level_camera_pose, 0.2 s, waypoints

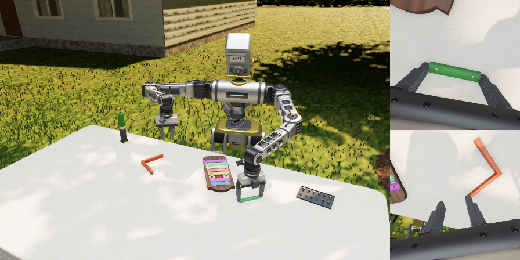R -156 681 1346, 0 100 0, -100 0 -7, 40. L 230 819 1022, 0 100 1, 96 0 28, 98. Base. Camera 835, -1 43 90, 100 2 0
R461670586500600500400500493040 L557705505500600501596500528098 B500500500

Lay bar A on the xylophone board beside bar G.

L558701506500600501596500528095
